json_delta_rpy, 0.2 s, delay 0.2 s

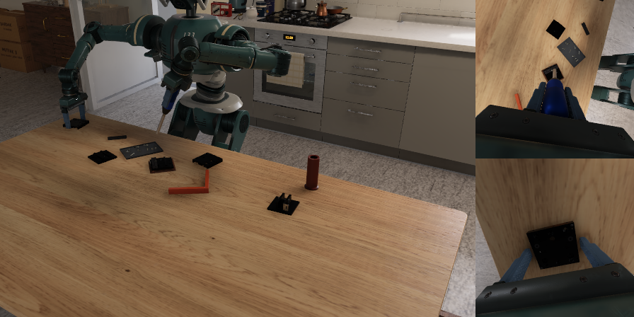R 330 -443 776, 0 0 -100, 97 24 0, 94. L 439 223 1034, -1 -46 -89, -99 -14 8, 35. Base. Camera 1529 1219 1551, -74 -49 -45, -55 83 0

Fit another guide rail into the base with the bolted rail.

{"right": {"position": {"x": -0.1, "y": 0.0, "z": -0.5}, "rotation": {"roll": -0.3, "pitch": 0.5, "yaw": 0.0}, "grip": 0.49}, "left": {"grip": 0.00}}
